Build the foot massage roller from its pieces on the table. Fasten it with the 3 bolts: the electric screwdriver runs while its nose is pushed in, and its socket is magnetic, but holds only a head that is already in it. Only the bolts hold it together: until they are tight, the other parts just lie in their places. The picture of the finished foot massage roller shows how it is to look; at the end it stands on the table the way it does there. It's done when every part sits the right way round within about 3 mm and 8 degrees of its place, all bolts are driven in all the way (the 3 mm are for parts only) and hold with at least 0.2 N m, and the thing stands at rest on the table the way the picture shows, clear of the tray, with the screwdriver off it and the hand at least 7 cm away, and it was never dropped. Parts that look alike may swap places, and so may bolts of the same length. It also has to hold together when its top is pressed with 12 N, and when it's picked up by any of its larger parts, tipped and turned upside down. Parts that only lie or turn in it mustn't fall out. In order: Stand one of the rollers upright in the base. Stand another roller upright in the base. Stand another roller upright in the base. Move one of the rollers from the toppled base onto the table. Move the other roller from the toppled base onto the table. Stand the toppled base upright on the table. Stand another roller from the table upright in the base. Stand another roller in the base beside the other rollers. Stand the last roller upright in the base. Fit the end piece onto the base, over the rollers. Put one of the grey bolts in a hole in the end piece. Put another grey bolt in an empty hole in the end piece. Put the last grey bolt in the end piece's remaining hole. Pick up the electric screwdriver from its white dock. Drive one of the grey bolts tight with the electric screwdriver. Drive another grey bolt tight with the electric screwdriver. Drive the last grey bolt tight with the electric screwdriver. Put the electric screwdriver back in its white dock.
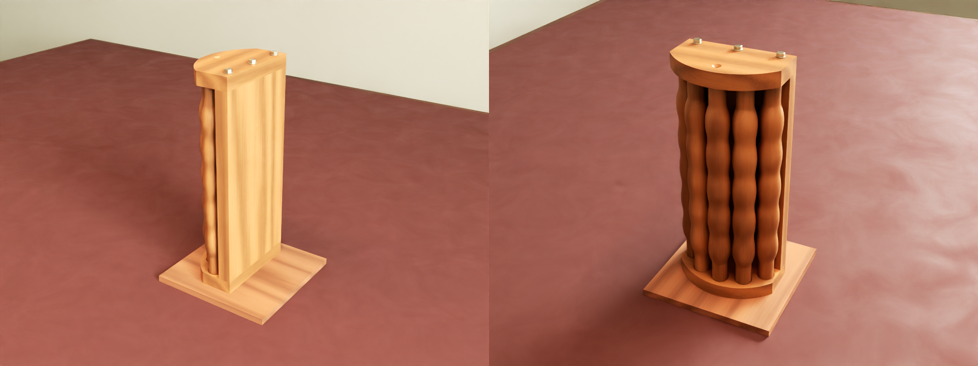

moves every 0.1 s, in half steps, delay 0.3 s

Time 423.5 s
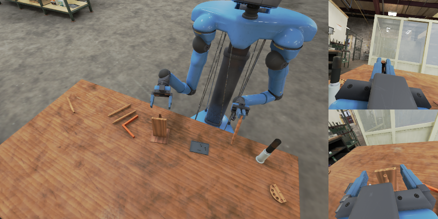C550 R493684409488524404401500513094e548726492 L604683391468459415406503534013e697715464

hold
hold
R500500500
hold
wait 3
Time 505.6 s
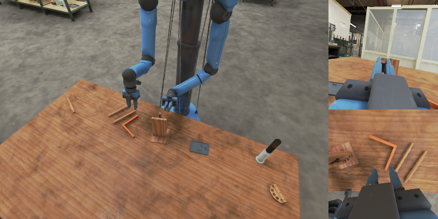C550 R447708429496598480404502528034e470675513 L502694416481465408402503519013e579678491

L500498496506500499500
L497496488511500498500
L495494477516500499500
L495494473519500497500
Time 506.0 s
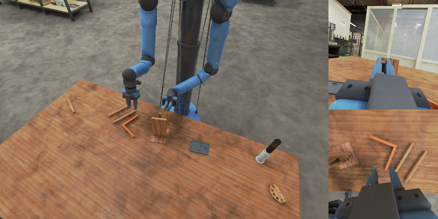C550 R447708429496598480404502528034e470675513 L502694416481466408402503520013e579678491

L496496472521500496500
L498498471521500496500
L498500466523500495500
L498500466521500496500
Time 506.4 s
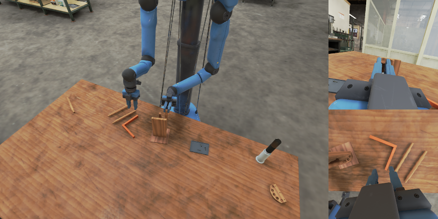C550 R447708429496598480404502528034e470675513 L501692409480480404402502520013e581678492

L496502467519500497500
L497502473512500497500
L497502481508500497500
hold
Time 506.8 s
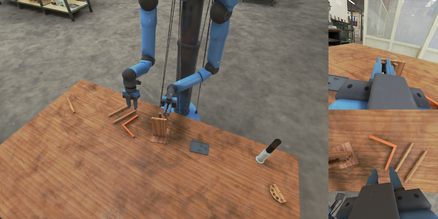C550 R447707429496598480404502528034e470675513 L500692403480495402402502520013e581678492

L501498497502498499500
hold
hold
L500500500499500498500
